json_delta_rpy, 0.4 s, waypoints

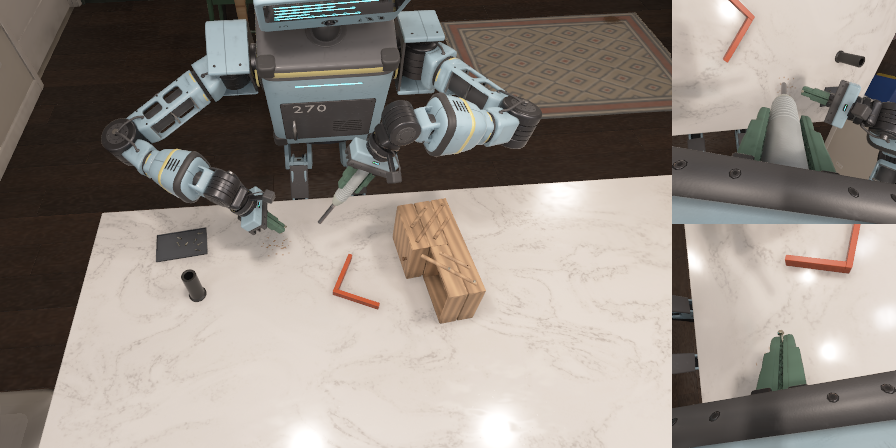R 392 -156 137, 0 57 -82, 100 -2 -1, 2. L 419 30 320, 1 -49 -87, 0 -87 49, 32. Base. Camera 1159 -60 1166, -60 4 -80, 8 100 -1

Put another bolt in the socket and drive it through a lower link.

{"right": {"position": {"x": 0.1, "y": 24.1, "z": 14.5}, "rotation": {"roll": 1.9, "pitch": -0.7, "yaw": 1.0}, "grip": 0.00}, "left": {"position": {"x": -19.4, "y": -42.6, "z": -12.4}, "rotation": {"roll": -3.6, "pitch": 0.3, "yaw": 0.1}, "grip": 0.01}, "base": {"forward": -0.1, "left": -0.1, "turn_left": 0.0}}
